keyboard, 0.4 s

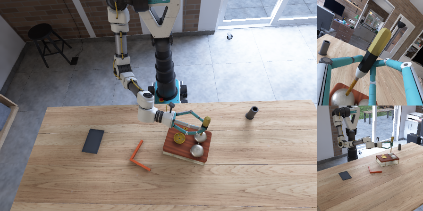R 144 826 343, 96 6 -27, -27 -1 -96, 18, tips 0 -24 198, 4 10 195, -4 10 195. Base. Camera 1808, -8 86 50, 100 9 0

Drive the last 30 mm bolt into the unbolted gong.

> f2
